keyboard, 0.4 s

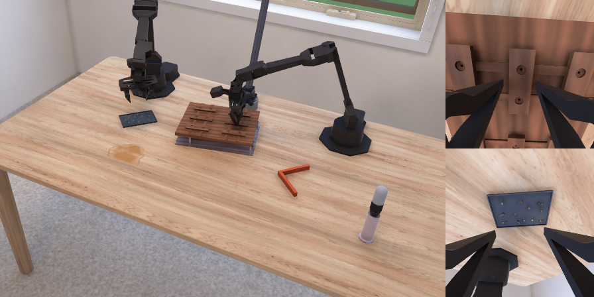R -312 970 1660, -12 95 29, -93 0 -36, 66. L 100 1010 1583, 0 100 0, -19 0 -98, 44. Camera 1085, 2 59 81, 100 -4 0

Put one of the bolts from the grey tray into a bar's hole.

R> d7 f2 w5 e8 x14 L> r25 s17 i2 q5 x1
